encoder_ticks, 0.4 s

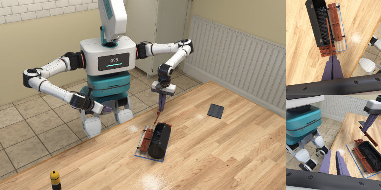R joints 101 54 -103 92 -31 80 -87, 400 -135 210, -37 69 -62, 88 47 -1, 18. L joints 114 38 -108 100 -72 84 13, 461 176 170, 0 0 -100, -70 -71 0, 3. Torso joints 290. Base. Camera 1522 -521 1094, -74 39 -55, 44 90 6
3203,2659,873,3096,1692,2960,1056,18,3348,2484,814,3188,1227,3007,2201,3,290,0,0,2048

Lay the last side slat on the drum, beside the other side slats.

3092,2704,896,3142,1782,2801,1023,18,3372,2386,814,3210,1268,2974,2493,0,290,0,0,2048
